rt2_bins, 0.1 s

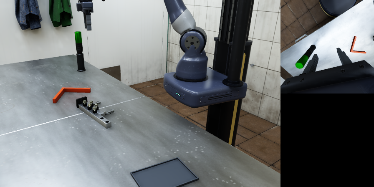R 468 -331 1024, 0 0 -100, 4 100 0, 62. Base. Camera 728 981 1218, -35 -85 -39, -92 38 0

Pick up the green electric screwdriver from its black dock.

0 128 128 128 128 128 128 112 132 109 128
